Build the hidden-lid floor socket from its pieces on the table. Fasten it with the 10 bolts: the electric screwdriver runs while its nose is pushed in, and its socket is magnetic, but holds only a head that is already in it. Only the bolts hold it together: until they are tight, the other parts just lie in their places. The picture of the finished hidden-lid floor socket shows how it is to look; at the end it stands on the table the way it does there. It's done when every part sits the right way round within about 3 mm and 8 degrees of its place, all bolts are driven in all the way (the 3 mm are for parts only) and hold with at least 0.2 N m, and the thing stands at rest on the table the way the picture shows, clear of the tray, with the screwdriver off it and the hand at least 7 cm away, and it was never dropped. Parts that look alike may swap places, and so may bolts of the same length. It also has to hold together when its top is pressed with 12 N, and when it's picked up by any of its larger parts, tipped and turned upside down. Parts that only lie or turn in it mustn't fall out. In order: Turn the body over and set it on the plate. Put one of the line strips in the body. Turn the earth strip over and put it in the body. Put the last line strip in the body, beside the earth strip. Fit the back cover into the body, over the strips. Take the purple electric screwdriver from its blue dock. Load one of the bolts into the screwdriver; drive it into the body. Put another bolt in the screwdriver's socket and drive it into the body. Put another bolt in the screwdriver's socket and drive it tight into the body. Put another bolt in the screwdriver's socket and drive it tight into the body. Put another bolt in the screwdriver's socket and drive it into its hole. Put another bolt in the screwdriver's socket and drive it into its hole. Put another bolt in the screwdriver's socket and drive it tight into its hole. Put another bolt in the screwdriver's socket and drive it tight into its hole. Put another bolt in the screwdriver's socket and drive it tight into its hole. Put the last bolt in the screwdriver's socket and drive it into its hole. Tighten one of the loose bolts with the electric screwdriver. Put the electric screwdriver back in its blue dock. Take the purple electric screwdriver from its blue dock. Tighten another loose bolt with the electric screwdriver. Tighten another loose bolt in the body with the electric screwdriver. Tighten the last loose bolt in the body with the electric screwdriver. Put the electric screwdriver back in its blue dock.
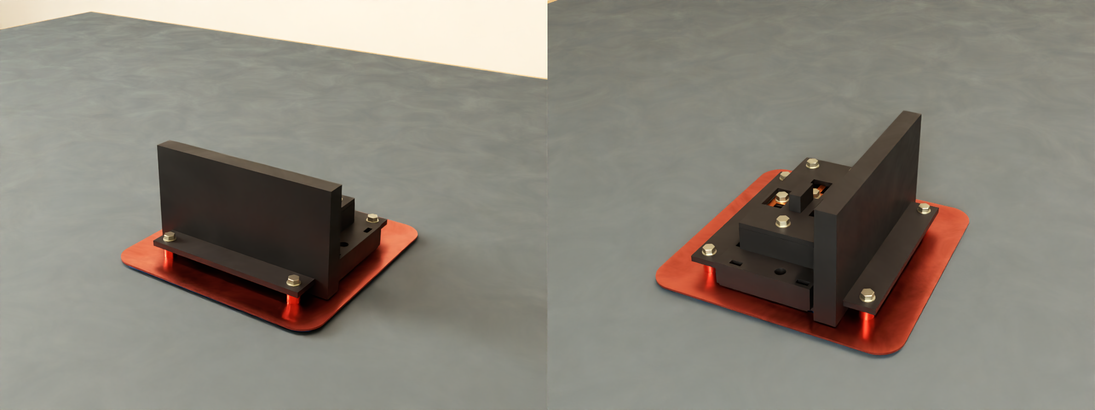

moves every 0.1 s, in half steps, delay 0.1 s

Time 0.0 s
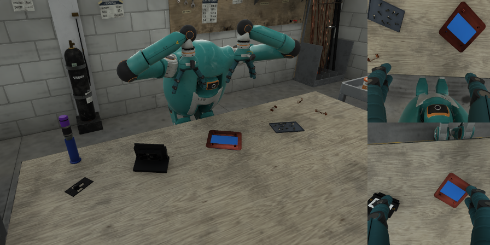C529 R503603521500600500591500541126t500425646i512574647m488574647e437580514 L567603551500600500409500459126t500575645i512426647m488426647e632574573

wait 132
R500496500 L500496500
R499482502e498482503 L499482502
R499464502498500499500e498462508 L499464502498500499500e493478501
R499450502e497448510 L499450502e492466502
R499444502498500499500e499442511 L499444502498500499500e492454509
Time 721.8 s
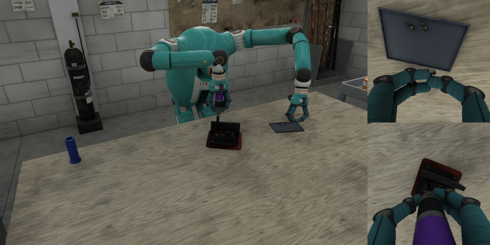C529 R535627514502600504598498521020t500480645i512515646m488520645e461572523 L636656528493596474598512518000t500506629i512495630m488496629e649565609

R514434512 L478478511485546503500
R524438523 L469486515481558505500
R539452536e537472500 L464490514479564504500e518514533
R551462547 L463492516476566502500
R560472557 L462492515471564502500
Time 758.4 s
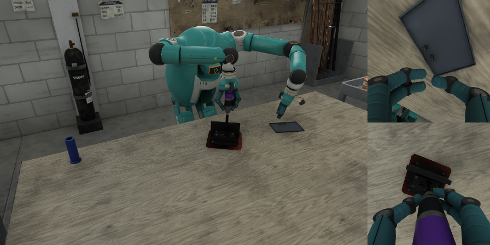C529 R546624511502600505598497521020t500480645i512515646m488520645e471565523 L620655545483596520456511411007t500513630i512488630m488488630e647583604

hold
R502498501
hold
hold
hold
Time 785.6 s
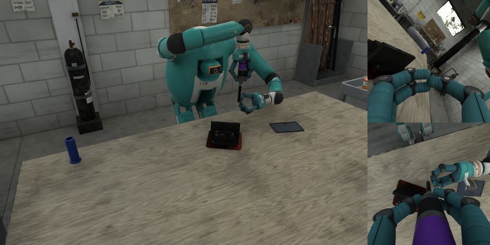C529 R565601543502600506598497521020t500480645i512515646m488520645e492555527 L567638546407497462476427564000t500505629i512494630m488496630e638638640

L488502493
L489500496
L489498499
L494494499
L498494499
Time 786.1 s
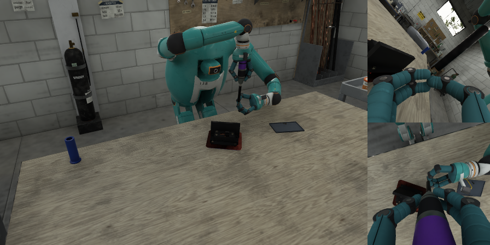C529 R565601543502600506598497521020t500480645i512515646m488520645e492555527 L564637544407497462476427564000t500505629i512494630m488496630e637638639

L500496500
L500496500
L500496500i500503499
L499498497i500502499
hold
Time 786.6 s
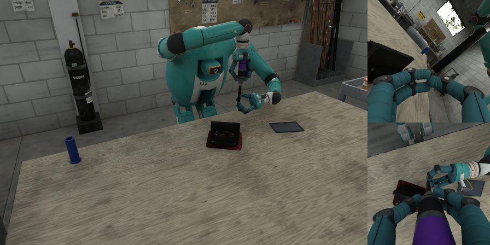C529 R565601543502600506598497521020t500480645i512515646m488520645e492555527 L564636544407497462476427564000t500505629i512495630m488496630e637638639

L496500500m500502499
L496500502
L499500506
L502500505
R500498500 L503500502
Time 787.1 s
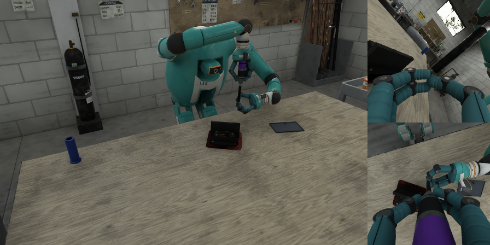C529 R565601543502600506598497521020t500480645i512515646m488520645e492555527 L563637545407497462476427564000t500505629i512494630m488496630e637638639

L503500499
L501500498
R500498500500488500500 L499500497
R499498502500466500500e503498502 L498500499
R499498502500454500500
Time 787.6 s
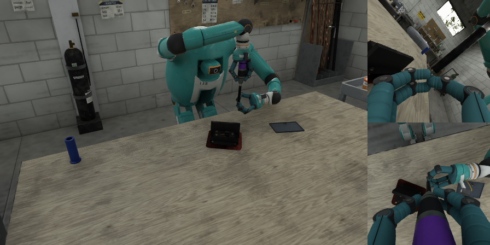C529 R565601543501600506595497532020t500480645i512515646m488520645e492555527 L564637544407497462476427564000t500505629i512494630m488496630e637638639

R500498500500450500500 L499498502
R500500500500450500500 L499500502
R500496500498450499500 L500496500
R500498500498450499500
R502498501500450500500
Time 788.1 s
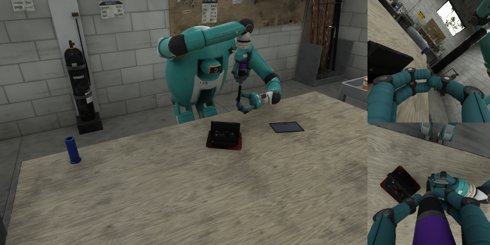C529 R565601543499600505569497572020t500480645i512515646m488520645e494558527 L564636545407497462476427564000t500505629i512494630m488496630e637638639

R502498501500450500500e508500502 Li500503499
R500498500500450500500
R500496500500450500500e503490502
R500498500499452502500e502480505
R500496500500478500500
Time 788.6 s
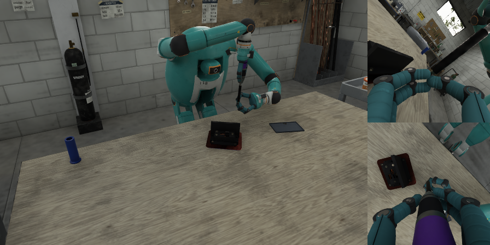C529 R565601543495600504528497596020t500480645i512515646m488520645e495556527 L564637545407497462476427564000t500506629i512495630m488496630e637638639

R503494499498518499500
R500504500500544500500
R500496500500550500500 L498498499
R498496499500550500500e490488501
R500498500500550500500 L499500502e506502501
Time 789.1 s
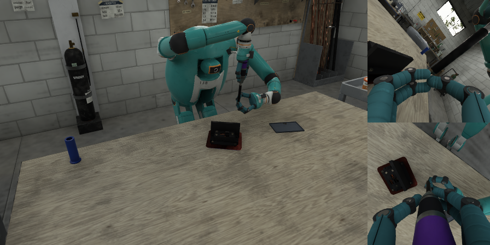C529 R565601543497600505554497584020t500480645i512515646m488520645e495555528 L563636544407497462476427564000t500506629i512495630m488496630e637637639

R499498502500548500500e491490500
R499500502500550500500
R500492500498550499500
R500500500500550500500
R500500500501550498500 L500500500
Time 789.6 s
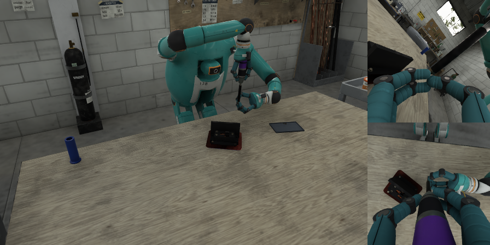C529 R565601543500600506587498550020t500480645i512515646m488520645e492552528 L563636545407497462476427564000t500506629i512495630m488496630e638638639

R500498500500548500500e492488502
R499498502500536500500
hold
hold
R501498498500500500500
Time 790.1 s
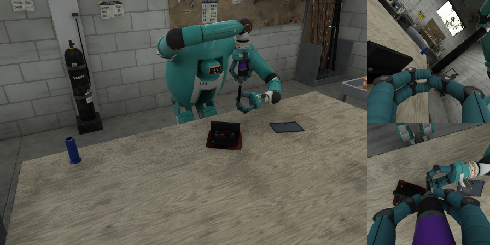C529 R565601544502600506598497521020t500480645i512515646m488520645e491551528 L563636545407497462476427564000t500506629i512495630m488496630e637638639

R500498500
hold
hold
L500502500
L500506500
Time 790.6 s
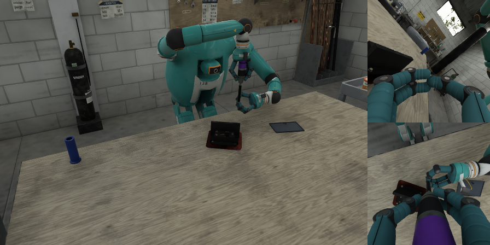C529 R565601544502600506598497521020t500480645i512515646m488520645e491551528 L563636545407497462476427564000t500506629i512495630m488496630e637638639

L499508502
L500508500
L498510499i500503498
L498510499
L500510500
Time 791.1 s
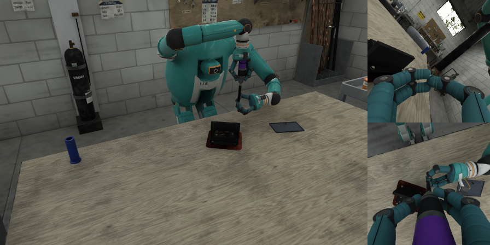C529 R565601544502600506598497521020t500480645i512515646m488520645e491551528 L563638545407497462476427564000t500506629i512495630m488496630e636639639

L503508502
L513506505
L518504508
R500498500 L513502505
L503500502
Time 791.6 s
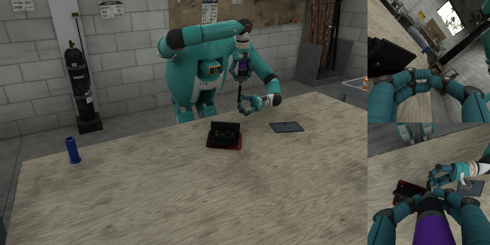C529 R565601544502600506598497521020t500480645i512515646m488520645e491551528 L566640546407497462476427564000t500506629i512495630m488496630e636639640

hold
Lm500501500
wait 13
L498500499
L496500495
L494500494
L495498497
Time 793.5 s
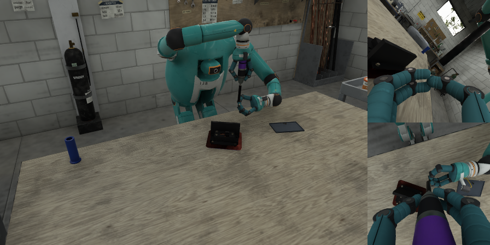C529 R565601543502600506598497521020t500480645i512515646m488520645e491551528 L565640545407497462476427564000t500506629i512495630m488496630e636639640

L494488499
L493476501
L497480501
L500486500
L501492498
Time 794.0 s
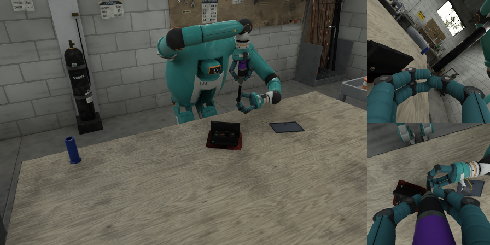C529 R565601544502600506598497521020t500480645i512515646m488520645e491551528 L564636545407497462476427564000t500506629i512495630m488496630e637638639

hold
L499496497
L499496497
hold
L499498502
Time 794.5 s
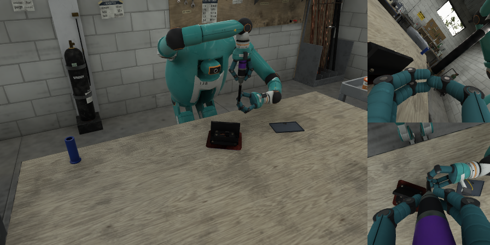C529 R565600543502600506598497521020t500480645i512515646m488520645e491551528 L564635544407497462476427564000t500506629i512495630m488496630e637638639

L500498504
hold
L502498501
L504498498t500499499
hold
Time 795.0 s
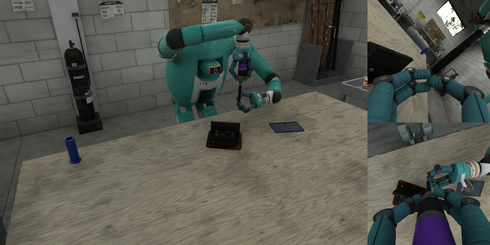C529 R565600544502600506598497521020t500480645i512515646m488520645e491551528 L565635545407497462476427564000t500506629i512494630m488496630e638637639

R500500500500498500500 L502498497
R500500500500482500500
R500500500500462500500 L498500499
R500500500499450502500 L499500502
R501500503499448502500m500473486e509504500
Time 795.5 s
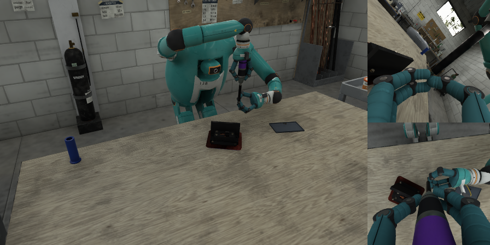C529 R565600543500600506590497544020t500480645i512515646m488520645e492552528 L565635544407497462476427564000t500506629i512494630m488496630e637638639

R501500503500450500500 Le502496501
R500500500500450500500
R501498498500450500500
R500506500502450501500 L499502502
R500500500500450500500
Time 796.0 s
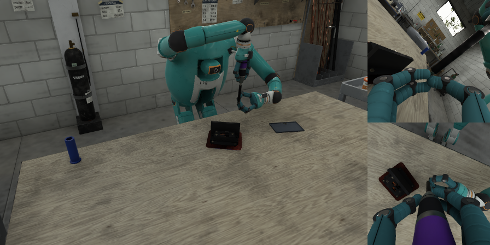C529 R565601543498600506559497581020t500480645i512515646m488520645e494554528 L565635545407497462476427564000t500506629i512494630m488496630e638637639

R500500500500450500500
R499500502500450500500
R497500501500456500500
R500500500500488500500
R502500501500528500500e499492502
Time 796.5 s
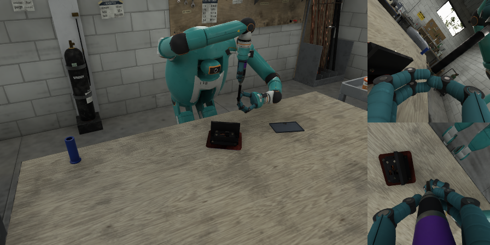C529 R565600543496600504525497597020t500480645i512515646m488520645e495556527 L565635545407497462476427564000t500506629i512494630m488496630e638637639

R502500501500548500500 Lt500499500
R499500502500550500500
R500502500500550500500 L497498501
R500500500500550500500
R500500500500550500500e490490501
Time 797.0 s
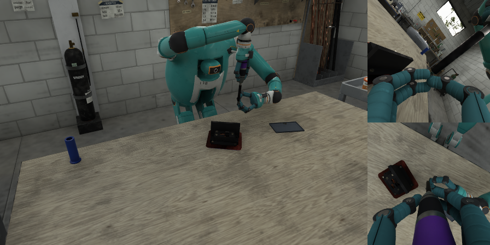C529 R565600543497600506564497577020t500480645i512515646m488520645e494554528 L565635545407497462476427564000t500505629i512494631m488496630e638637639

R497500501498550499500
R497500501498550499500 L500498500i500504497
R500504500500550500500
R501500498501550498500
R500500500501548498500e492488502
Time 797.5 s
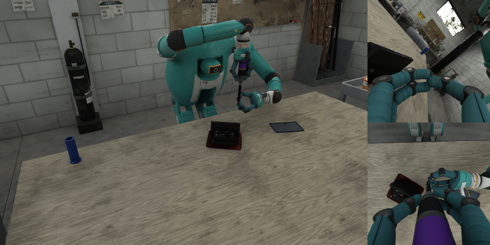C529 R565600543501600506592497539020t500480645i512515646m488520645e492552528 L565635545407497462476427564000t500505629i512493631m488496630e637637639

R500500500500530500500 Lt500498498i500503498e504502500
Lt500498499i500503499
hold
R500494500i500482491
R499502502500500500500
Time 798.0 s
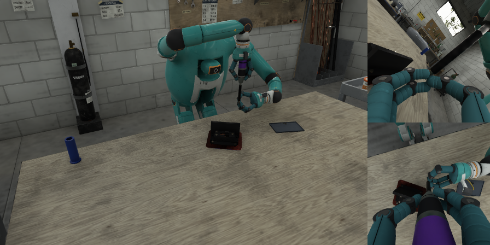C529 R565600543502600506598497521020t500480645i512515646m488520645e491551528 L565635544407497462476427564000t500505629i512493631m488496630e638637639

Li500504498
R500500500 L500502500
Re499494502 L500506500
L500508500
L500510500
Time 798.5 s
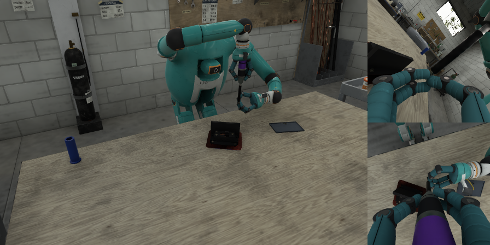C529 R565601543502600506598497521020t500480645i512515646m488520645e491551528 L565636544407497462476427564000t500505629i512494631m488496630e637637639

L502512501i500503499
L502510501
L502510501
L505510503
L514506508
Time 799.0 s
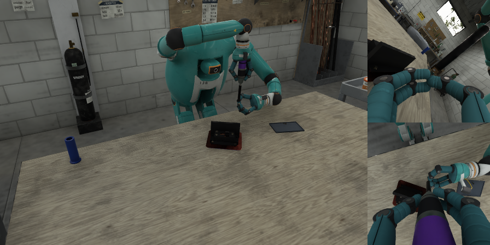C529 R565601543502600506598497521020t500480645i512515646m488520645e491551528 L565639545407497462476427564000t500505629i512494631m488496630e636638640

L518502508
L511500504
hold
hold
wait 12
L496500500497500505500
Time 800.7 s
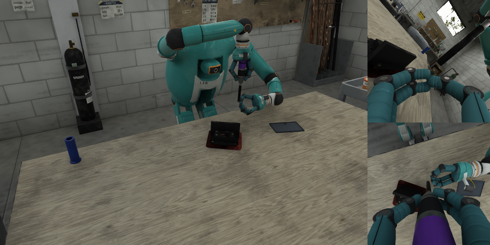C529 R565601543502600506598497521020t500480645i512515646m488520645e491551528 L568639546407497462476427564000t500505629i512494631m488496630e637638641

L491500500494500510500
L488500498493498517500
L487500495492498518500
L487492495492498518500
L489480496494498515500
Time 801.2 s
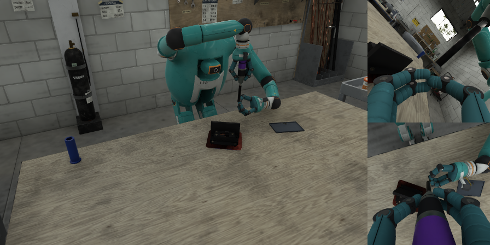C529 R565601543502600506598497521020t500480645i512515646m488520645e491551528 L566638545409485462484428567000t500505629i512494631m488496630e631643641

L492480498497500510500
L494488499
L498494499
L500494500t500498498
L501496498
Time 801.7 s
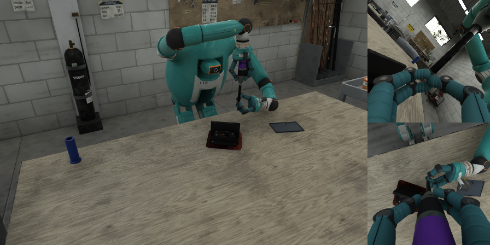C529 R565600543502600506598497521020t500480645i512515646m488520645e491551528 L564635544410477462489429569000t500505629i512494631m488496630e627646641

L499498497
L497498498
Ri500482492
L498498503
L500498504
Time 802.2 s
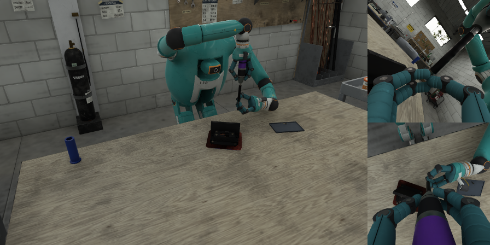C529 R565600543502600506598497521020t500480645i512515646m488520645e491550528 L563635544410477462489429570000t500505629i512494631m488496630e627646640

L503498502
L504498500
L504500498
L500500496
R500500500499486502500
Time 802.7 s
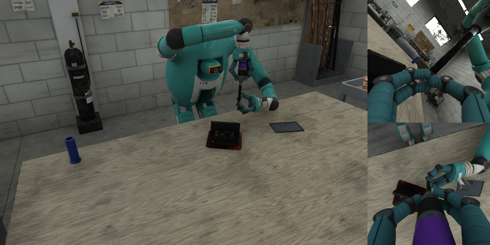C529 R565600543502600506598497521020t500480645i512515646m488520645e491551528 L564635544410477462489429570000t500505629i512494631m488496630e627646640

R499500502499464502500 L497498501
R499500502500452500500
R499500502500450500500
R500500500500450500500
R502498501500450500500e509502500
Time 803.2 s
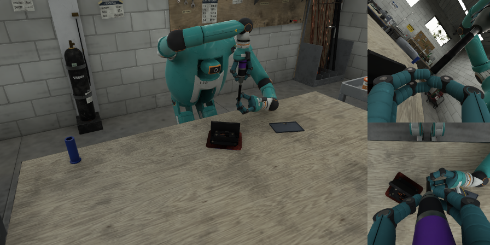C529 R565600543500600506586497551020t500480645i512515646m488520645e492553528 L564634544410477462489429570000t500505629i512494631m488496630e627646640

R500498500500450500500 Le507498499
R498496499500450500500
R501492498500450500500
R500504500501452503500
R500498500499450502500
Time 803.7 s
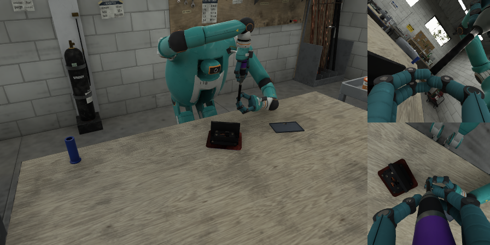C529 R565600543497600505553497585020t500480645i512515646m488520645e494554528 L564634544410477462489429570000t500506629i512495631m488496630e628645640

R500498500500450500500
R500498500500482500500
R500498500499522502500
R498498499499544502500
R498498499500550500500
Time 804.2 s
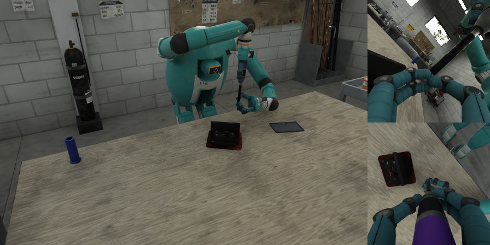C529 R565601543496600505537497593020t500480645i512515646m488520645e495555528 L564634544410477462489429570000t500506629i512495631m488496630e628645640

R497498501500552500500e490488501
R500498500499550502500
R502498501499550502500
R502502501500550500500
R500498500500550500500
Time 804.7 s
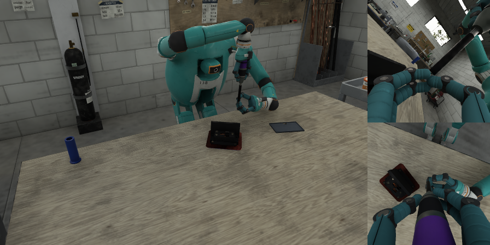C529 R565601543498600506573497568020t500480645i512515646m488520645e493553528 L564635544410477462489429569000t500506629i512495631m488496630e628645640

R498496499500550500500e490486501
R500496500500550500500 L501498503
R499498502500550500500
R500496500498534499500 L500496500
hold
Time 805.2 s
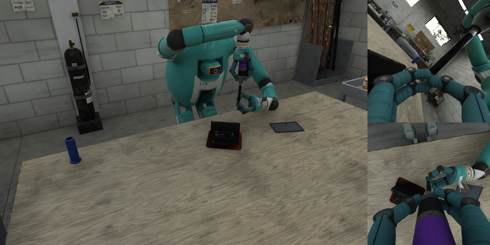C529 R565600543502600506597497523020t500480645i512515646m488520645e491551528 L564634544410477462489429570000t500506629i512495631m488496630e629646640

R500498500
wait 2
L500500500
L500502500
L500504500
L500506500
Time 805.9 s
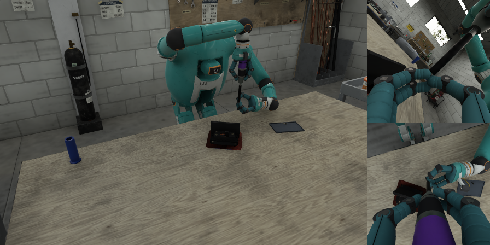C529 R565601543502600506598497521020t500480645i512515646m488520645e491551528 L564634544410477462489429570000t500506629i512495631m488496630e628646640

L500510500
L500512500
Ri500482491 L501512503
L502510504
L505508503
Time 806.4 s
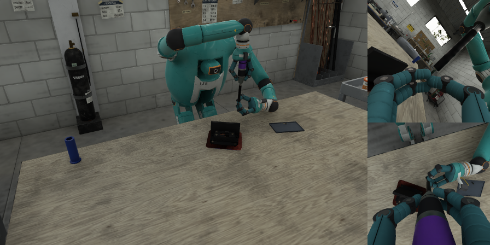C529 R565601543502600506598497521020t500480645i512515646m488520645e491551528 L564637545410477462489429570000t500505628i512496630m488496630e627647641

L515504506t500498499
L521502507
L513500505
L503500502
hold
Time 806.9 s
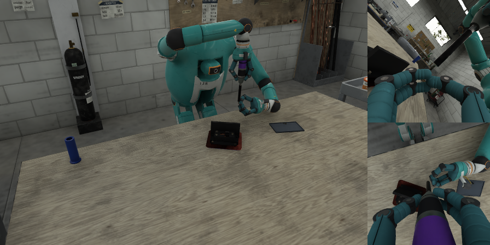C529 R565601543502600506598497521020t500480645i512515646m488520645e491551528 L567638546410477462489429570000t500505628i512496630m488496630e628646642

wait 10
L502500501
R498496496 L508502502t500501500i500499500m500499500
R493494489 L519504506t500504501i500496500m500496500
R483498474 L536508513505502498500t500508501i500493500m500493500
R474508457 L550510517513504493500
R465522441 L556510515524508486500
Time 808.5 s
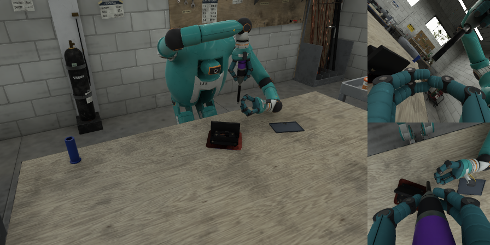C529 R563600541502600506598497521020t500480645i512515646m488520645e489551527 L572639547410478462489428568000t500508629i512493630m488493630e630645644

R457532430e455518491 L557506509537510479500
R450534426502502501500 L558504503550512473500
R449532428 L557506498559512469500
R449542428 L554512494564508465500
R457540430 L553504491560502463500
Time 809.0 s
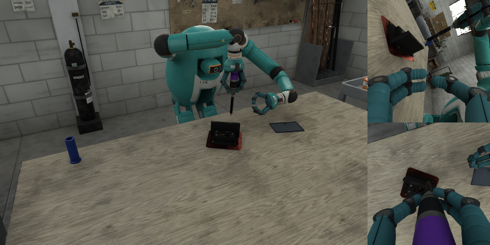C529 R551609522501600507598497520020t500480645i512515646m488520645e476557525 L587642550406511469477410538007t500513630i512489630m488489630e647626642

R465542444 L555504492559498460500
R474542460 L555502492559494460500
R487534479e490510497 L552500493556490458500
R493526492 L551502495554486457500
R497512498 L551502495553482454500e503432451
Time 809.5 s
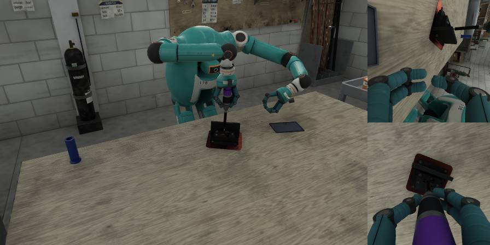C529 R543620508501600507598497520020t500480645i512515646m488520645e470563523 L602644548419557486445418485007t500513630i512489630m488489630e656602630

R500498500 L551496492548480451500
L548506493545476449500
L549510491543474448500
R500498500 L548510493539472446500
L544512495534472448500
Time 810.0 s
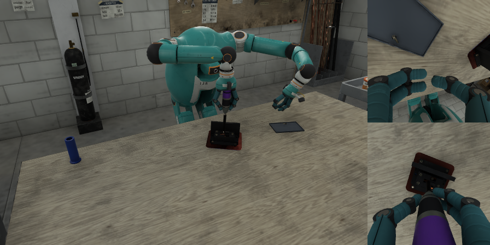C529 R543622508501600506598497520020t500480645i512515646m488520645e469564523 L618647546457590509426471440007t500513630i512489630m488489630e653586613

L536520497527474453500
L526530499520480461500
L514532499512488475500
L505526498506494485500
L502516501
